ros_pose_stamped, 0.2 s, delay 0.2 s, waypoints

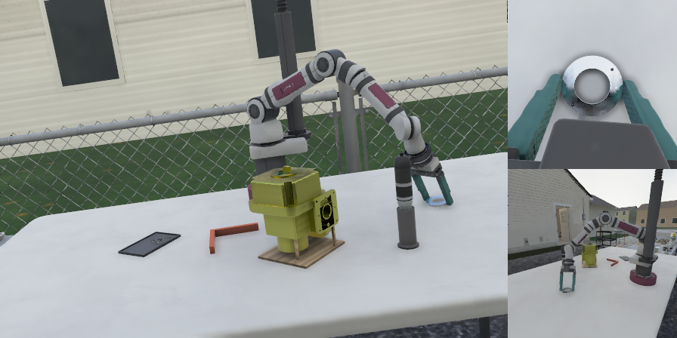R 283 435 776, -27 35 -90, 81 59 -1, 63. Camera 1689 -28 1258, -97 -2 -23, 2 99 -14
pose: {position: {x: 0.2831, y: 0.4353, z: 0.7760}, orientation: {x: -0.445, y: -0.867, z: -0.097, w: 0.204}}
gripper: {position: 0.0632}

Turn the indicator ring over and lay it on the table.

pose: {position: {x: 0.2839, y: 0.4348, z: 0.7759}, orientation: {x: -0.427, y: -0.833, z: -0.157, w: 0.315}}
gripper: {position: 0.0607}
